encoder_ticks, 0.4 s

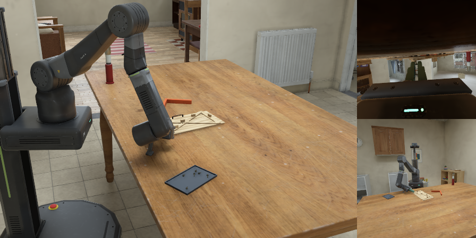R joints 31 65 88 73 77 27, 498 -43 789, 35 87 -34, -93 38 0, 6. Torso joints 432. Base. Camera 490 -1420 1420, 3 92 -39, 100 -3 0
2399,2790,3051,2883,2925,2356,6,432,0,0,2048

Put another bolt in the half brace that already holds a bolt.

2399,2794,3046,2883,2925,2358,0,432,0,0,2048
